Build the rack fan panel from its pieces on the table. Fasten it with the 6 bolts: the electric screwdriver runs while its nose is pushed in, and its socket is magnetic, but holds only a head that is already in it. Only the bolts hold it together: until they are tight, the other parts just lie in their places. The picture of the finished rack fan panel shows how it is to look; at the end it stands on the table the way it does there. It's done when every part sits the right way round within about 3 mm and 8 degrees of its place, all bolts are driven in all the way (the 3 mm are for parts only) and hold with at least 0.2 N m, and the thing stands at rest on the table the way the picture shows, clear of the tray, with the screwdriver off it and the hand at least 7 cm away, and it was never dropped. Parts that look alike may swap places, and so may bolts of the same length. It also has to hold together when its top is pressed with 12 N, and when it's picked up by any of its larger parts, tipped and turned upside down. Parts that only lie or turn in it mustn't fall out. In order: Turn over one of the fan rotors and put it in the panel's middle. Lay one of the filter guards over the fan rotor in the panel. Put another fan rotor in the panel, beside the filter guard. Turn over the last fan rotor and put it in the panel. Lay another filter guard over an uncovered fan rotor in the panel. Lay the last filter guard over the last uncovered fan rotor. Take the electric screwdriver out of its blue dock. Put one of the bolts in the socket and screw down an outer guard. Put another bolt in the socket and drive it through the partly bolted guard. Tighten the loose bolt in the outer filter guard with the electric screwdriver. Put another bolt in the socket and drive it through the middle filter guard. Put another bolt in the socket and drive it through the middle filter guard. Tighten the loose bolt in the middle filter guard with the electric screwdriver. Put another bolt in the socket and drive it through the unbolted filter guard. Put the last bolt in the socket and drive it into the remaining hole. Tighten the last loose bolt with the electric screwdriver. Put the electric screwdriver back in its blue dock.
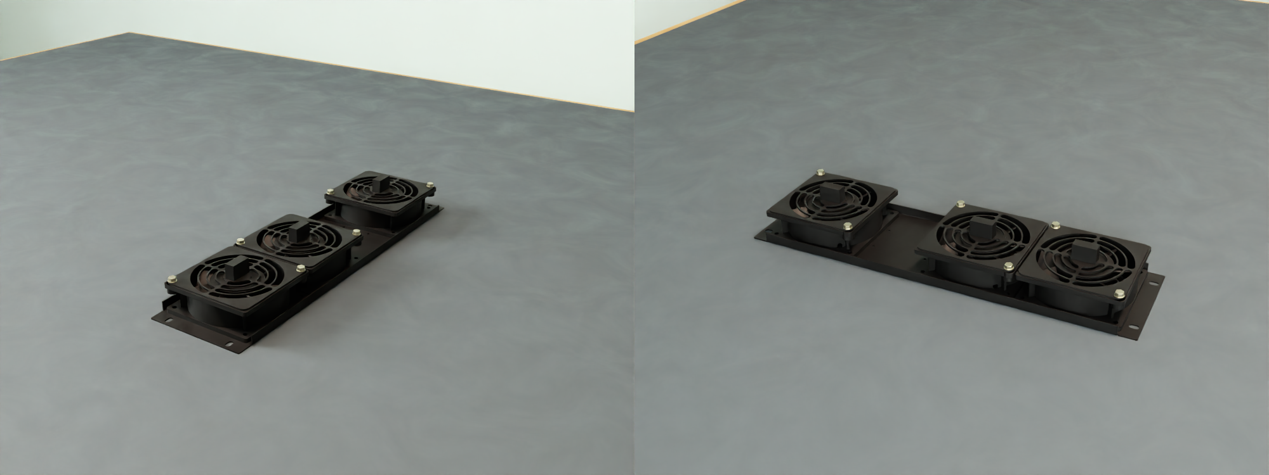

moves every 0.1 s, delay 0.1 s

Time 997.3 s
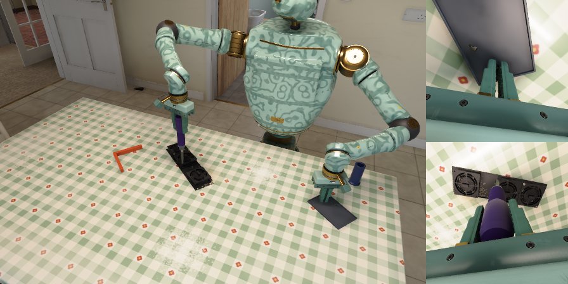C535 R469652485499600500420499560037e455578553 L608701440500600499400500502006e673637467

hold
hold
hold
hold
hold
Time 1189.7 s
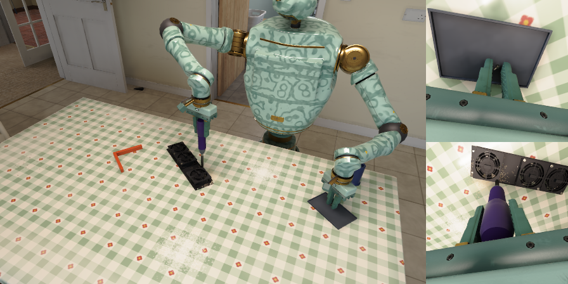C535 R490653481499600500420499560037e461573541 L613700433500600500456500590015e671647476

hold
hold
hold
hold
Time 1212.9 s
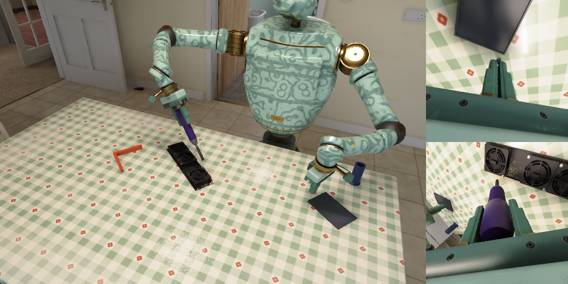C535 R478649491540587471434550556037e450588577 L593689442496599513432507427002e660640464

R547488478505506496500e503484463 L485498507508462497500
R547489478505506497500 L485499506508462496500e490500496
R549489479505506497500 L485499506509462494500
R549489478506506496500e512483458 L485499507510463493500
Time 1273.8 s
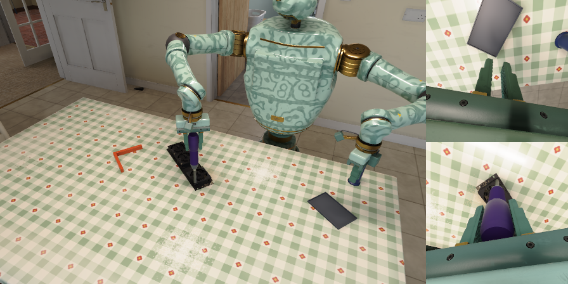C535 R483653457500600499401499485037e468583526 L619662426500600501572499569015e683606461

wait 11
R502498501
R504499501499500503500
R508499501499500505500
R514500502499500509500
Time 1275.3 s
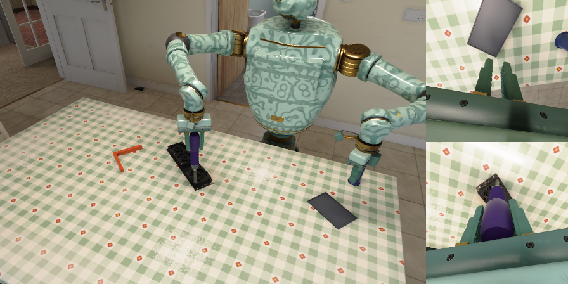C535 R486653457494600498401493485037e469582526 L619661426500600501572499569015e683606461

R520501503498500513500
R523502504498500515500
R523503504498500515500
R524505504498500515500
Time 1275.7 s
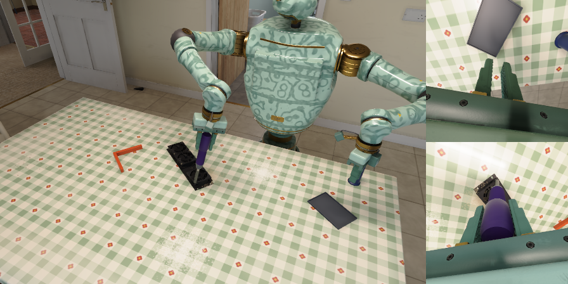C535 R496654458470595495406469486037e476576519 L619662426500600501572499569015e683606461

R523506504498500514500
R522506504498499513500
R520506503499499511500
R515504502499500507500
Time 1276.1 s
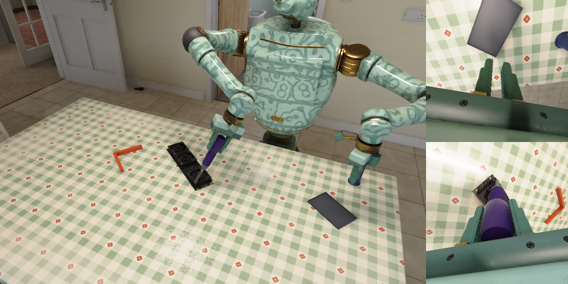C535 R504657460453588492413452486037e488573511 L619662426500600501572499569015e683606461

R509502502499500504500
R505498501500500502500
R504492501
R503482501
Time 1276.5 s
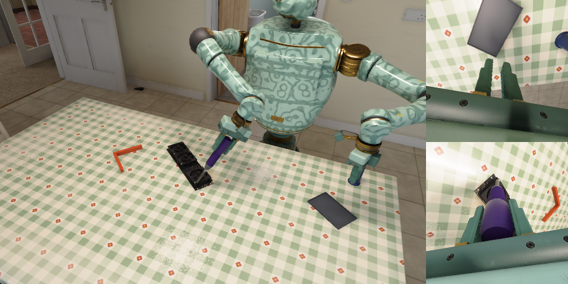C535 R507657460449586492415449487037e492572509 L618662426500600501572499569015e683606461

R500476504500501499500
R493477511500505493500
R485482519499509486500
R478486525499512481500
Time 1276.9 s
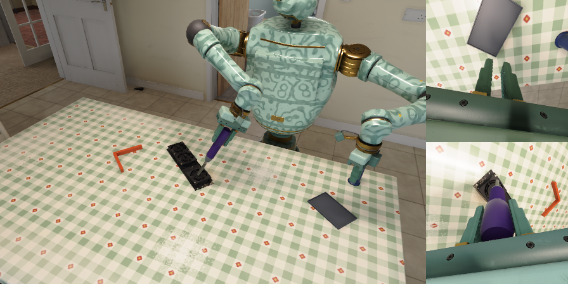C535 R503647466462592495408462495037e484567516 L619662426500600501572499569015e683606461

R476489528499514479500
R476489528499514479500
R478490525500513481500
R482496521500510484500
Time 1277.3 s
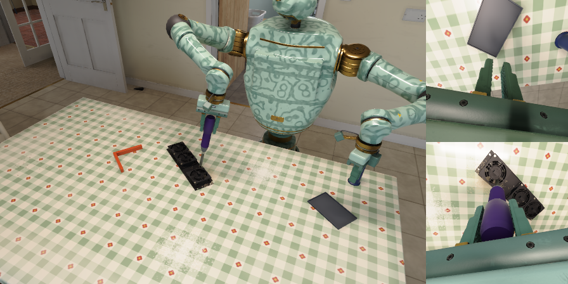C535 R493644476488599499401488512037e466568536 L619662426500600501572499569015e683606461

R487503515500508488500
R494511508500504494500
R498514503
R500511501
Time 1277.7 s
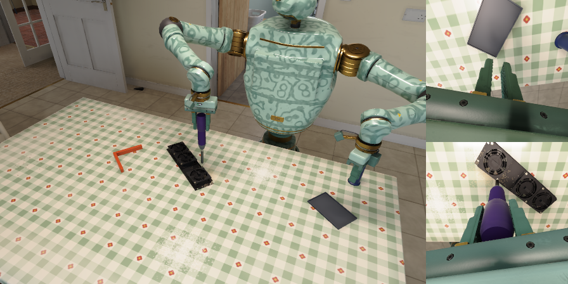C535 R490649480499600499402499519037e460573542 L619662426500600501572499569015e683606461

R501506501
hold
hold
hold
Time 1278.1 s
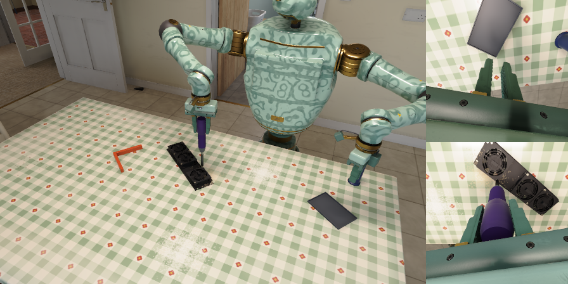C535 R490651480499600499402499519037e460574542 L619662426500600501572499569015e683606461

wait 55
R500499500
R500500500
R500501501
hold
hold
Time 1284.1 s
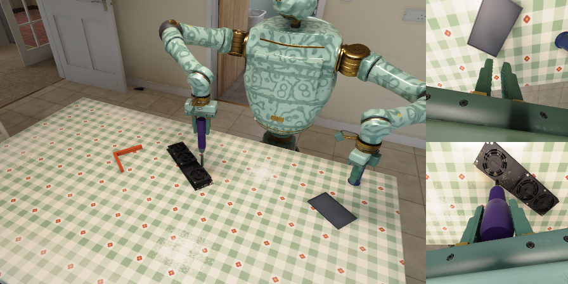C535 R490651480499600499402499519037e460575542 L619662426500600501572499569015e683606461

hold
R501499500
R501500500
R501500501
R501499502
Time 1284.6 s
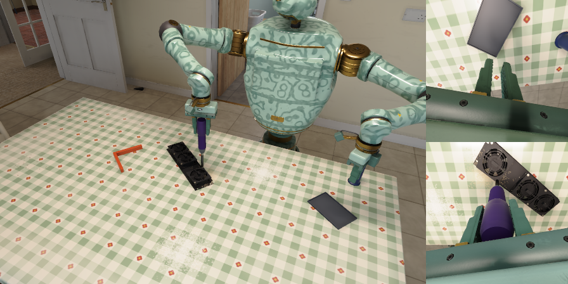C535 R490652480499600499402499519037e460575542 L619662426500600501572499569015e683606461

hold
R499499500
hold
R501499500
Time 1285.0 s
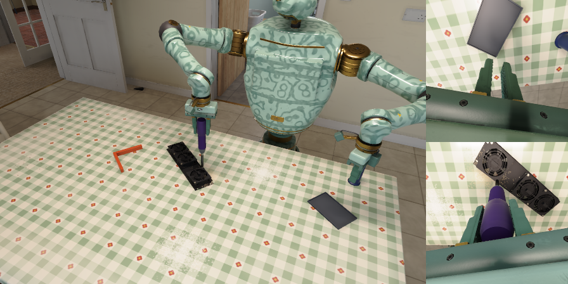C535 R490652480499600499402500519037e460575542 L619662426500600501572499569015e683606461

hold
R500499502
hold
R500499499
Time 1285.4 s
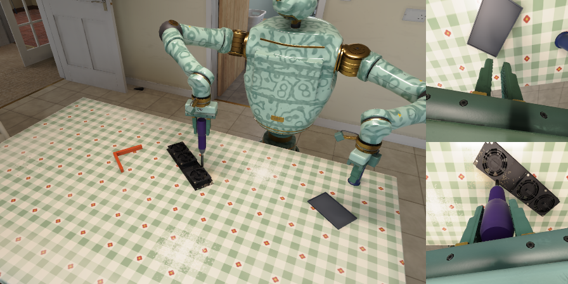C535 R490652480499600499402500519037e460575542 L619662426500600501572499569015e683606461

hold
R501499500
hold
R500499502
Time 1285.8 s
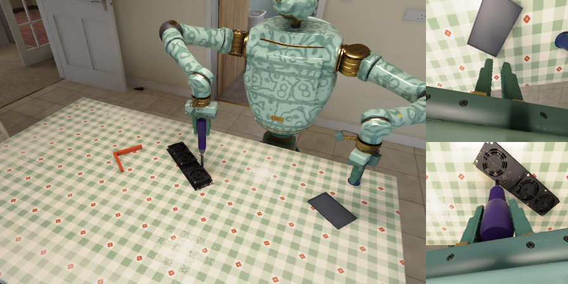C535 R490652480499600499402499519037e460575541 L619662426500600501572499569015e683606461

hold
hold
hold
hold
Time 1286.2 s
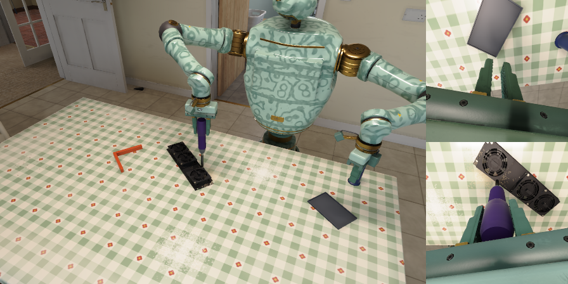C535 R490652480499600499402499519037e460575542 L619662426500600501572499569015e683606461

hold
hold
hold
hold
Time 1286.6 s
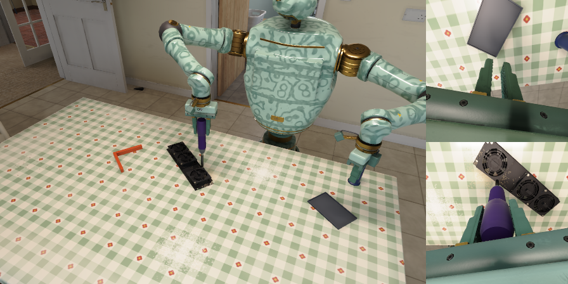C535 R490652480499600499402499519037e460575542 L619662426500600501572499569015e683606461

hold
hold
hold
hold
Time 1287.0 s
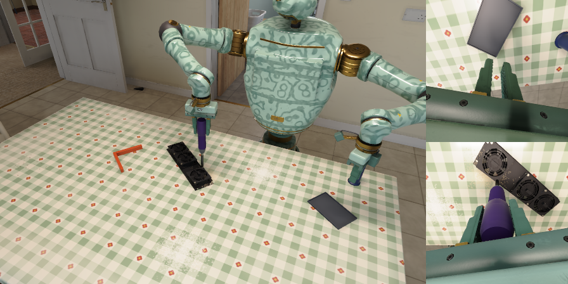C535 R490652480499600499402499519037e460575542 L619662426500600501572499569015e683606461

hold
hold
hold
hold
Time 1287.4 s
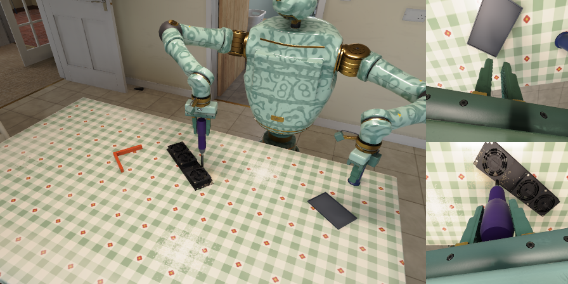C535 R490652480499600499402499519037e460575542 L619662426500600501572499569015e683606461

hold
hold
hold
hold
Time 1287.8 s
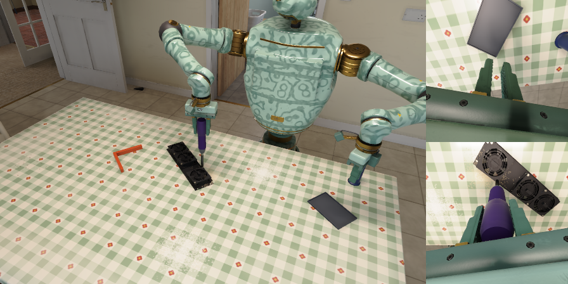C535 R490652480499600499402499519037e460575542 L619662426500600501572499569015e683606461

hold
hold
hold
hold
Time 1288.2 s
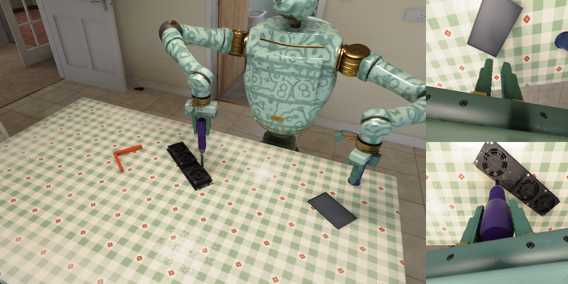C535 R490652480499600499402499519037e460575542 L619662426500600501572499569015e683606461

hold
hold
hold
hold
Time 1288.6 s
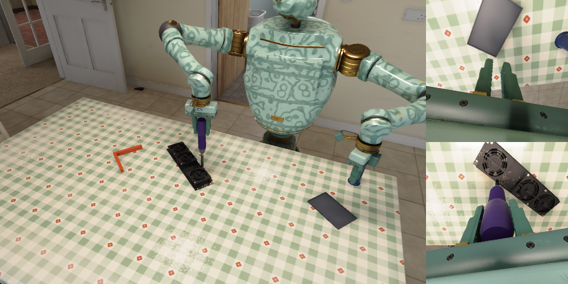C535 R490652480499600499402499519037e460575542 L619662426500600501572499569015e683606461

hold
hold
hold
hold
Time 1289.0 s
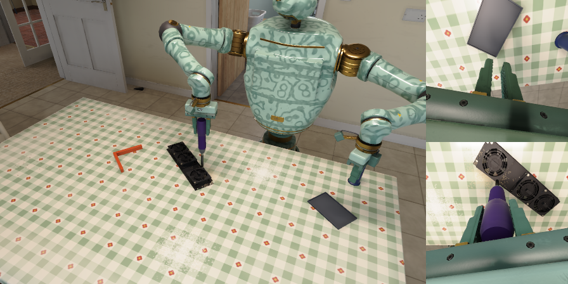C535 R490652480499600499402499519037e460575542 L619662426500600501572499569015e683606461

hold
hold
hold
hold
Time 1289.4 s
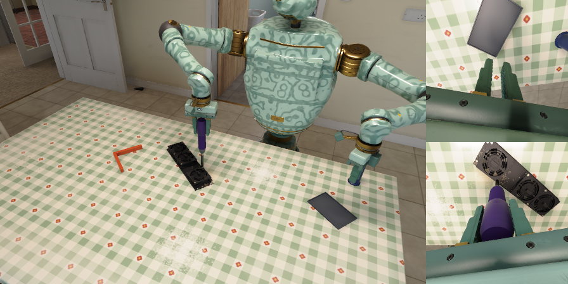C535 R490652480499600499402499519037e460575542 L619662426500600501572499569015e683606461

hold
hold
R500500500
R500502500
